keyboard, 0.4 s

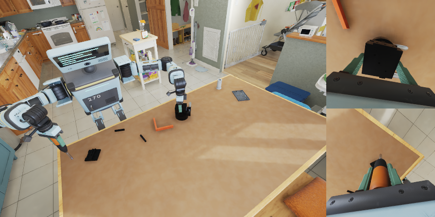R -624 616 536, 0 100 0, -97 0 26, 36. L 56 761 940, 1 100 0, 19 -1 98, 82. Base. Camera 1617, -7 63 77, 99 11 0

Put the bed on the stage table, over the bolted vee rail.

R> x10 L> d1 f14 x10
